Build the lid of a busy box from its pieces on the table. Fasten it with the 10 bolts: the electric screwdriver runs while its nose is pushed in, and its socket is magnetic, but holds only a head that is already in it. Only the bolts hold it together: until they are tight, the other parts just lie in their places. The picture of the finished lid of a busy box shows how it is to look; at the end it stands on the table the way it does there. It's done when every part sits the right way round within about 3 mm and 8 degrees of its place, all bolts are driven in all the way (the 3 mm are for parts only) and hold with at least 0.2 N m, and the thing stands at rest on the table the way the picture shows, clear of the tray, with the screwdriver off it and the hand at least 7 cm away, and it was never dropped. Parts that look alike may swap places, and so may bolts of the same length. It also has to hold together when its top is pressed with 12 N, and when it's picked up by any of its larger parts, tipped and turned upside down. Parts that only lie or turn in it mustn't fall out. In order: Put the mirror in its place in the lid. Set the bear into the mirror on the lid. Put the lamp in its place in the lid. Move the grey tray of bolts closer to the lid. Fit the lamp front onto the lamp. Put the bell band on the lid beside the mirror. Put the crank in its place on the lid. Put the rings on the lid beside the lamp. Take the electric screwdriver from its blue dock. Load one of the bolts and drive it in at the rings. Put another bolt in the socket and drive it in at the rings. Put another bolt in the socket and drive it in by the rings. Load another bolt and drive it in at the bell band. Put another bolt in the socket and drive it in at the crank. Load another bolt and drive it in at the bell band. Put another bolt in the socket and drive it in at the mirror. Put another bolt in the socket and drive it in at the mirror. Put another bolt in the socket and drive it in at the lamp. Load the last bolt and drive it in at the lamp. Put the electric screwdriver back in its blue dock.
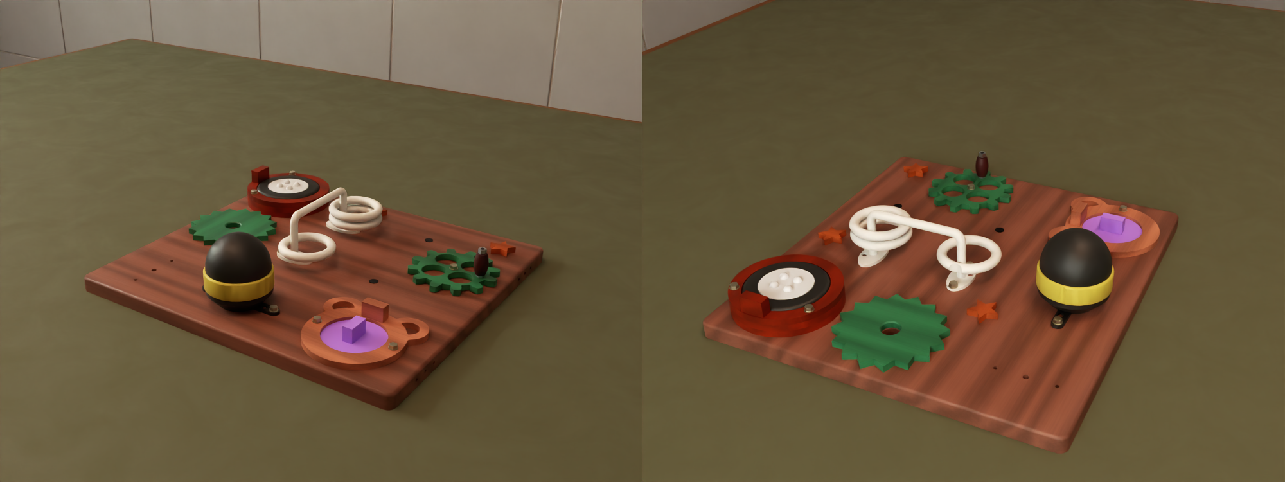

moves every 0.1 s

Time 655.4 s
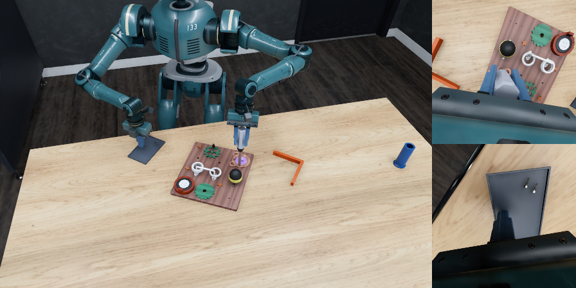C546 R416761504495600498593504463000e360709549 L521726466497594466401503516028e580674534

hold
hold
hold
hold
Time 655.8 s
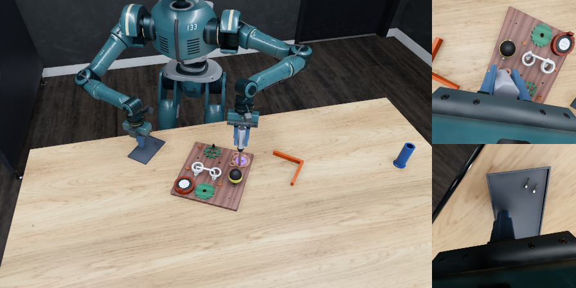C546 R416761504495600498593504463000e360709549 L521726466497594466401503516028e580674534

hold
hold
hold
hold
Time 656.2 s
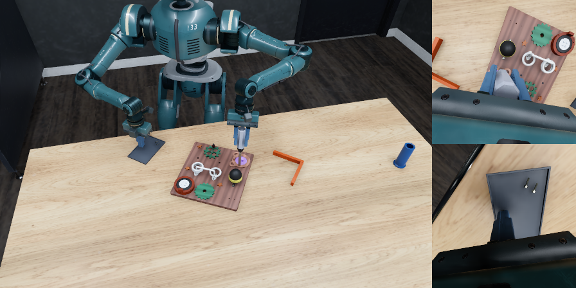C546 R416761504495600498593504463000e360709549 L521726466497594466401503516028e580674534

hold
hold
hold
hold
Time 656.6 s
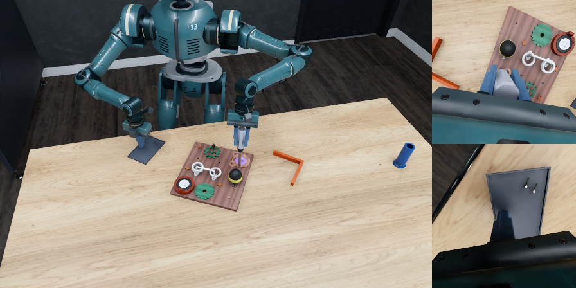C546 R416761504495600498593504463000e360709549 L521726466497594466401503516028e580674534

hold
hold
hold
hold
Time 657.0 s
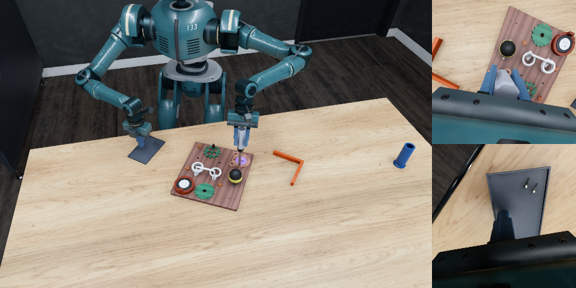C546 R416761504495600498593504463000e360709549 L522727466497594466401503516028e580674534

hold
hold
hold
hold
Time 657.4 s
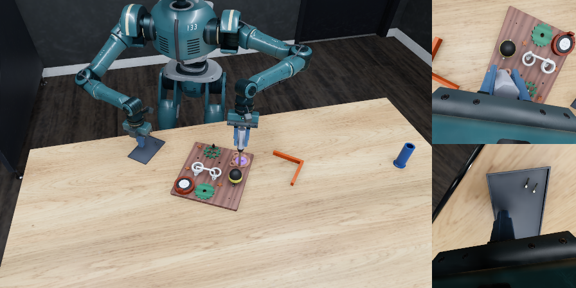C546 R416761504495600498593504463000e360709549 L522727466497594466401503516028e580674534

hold
hold
hold
hold
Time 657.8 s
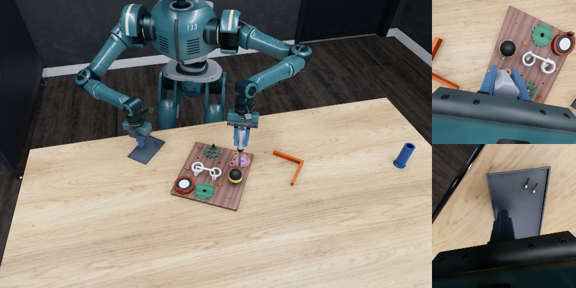C546 R416761504495600498593504463000e360709549 L522727466497594466401503516028e580674534

hold
hold
hold
hold
